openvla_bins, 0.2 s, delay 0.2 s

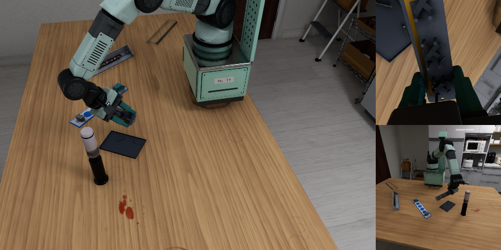R -203 -25 1038, 56 41 72, 46 -88 14, 39. Camera 859, 2 -72 -70

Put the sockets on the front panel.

115 124 138 134 138 153 77
